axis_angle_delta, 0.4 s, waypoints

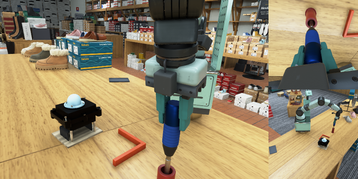R 60 526 218, -9 -19 -98, 90 -44 0, 34. Camera 81 870 389, 17 -93 -32, -98 -19 4

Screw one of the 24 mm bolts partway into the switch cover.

position: 2.6 -0.5 5.8; rotation: 0.41 -0.37 0.83 0.9; gripper: 2.4
